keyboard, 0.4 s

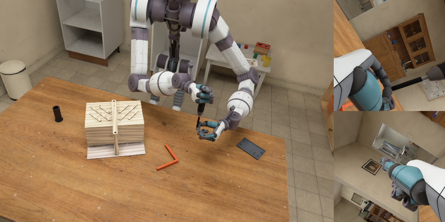R 303 710 927, 93 -8 -36, -37 -6 -93, 0, tips 84 117 98, 32 49 81, 7 44 70. L 225 925 941, -99 -12 1, 2 -12 99, 0, tips 24 -50 133, 28 -66 135, 9 -55 82. Base. Camera 1150, 6 65 75, 100 -8 0

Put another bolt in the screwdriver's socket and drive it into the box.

R> a1 r1 w1 q2 L> d1 i1 l2 thumb 0 -1 -1 index 0 1 0 middle 0 0 -2
